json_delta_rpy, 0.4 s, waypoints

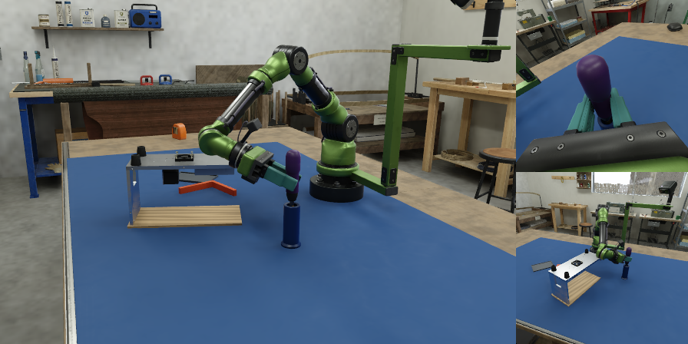R 302 294 158, -71 59 -38, 64 77 0, 29. Camera 768 1223 473, -36 -89 -27, -93 38 1

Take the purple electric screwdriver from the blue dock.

{"arm": {"position": {"x": -2.6, "y": -0.6, "z": 45.2}, "rotation": {"roll": 0.1, "pitch": 0.0, "yaw": 0.0}, "grip": 0.00}}
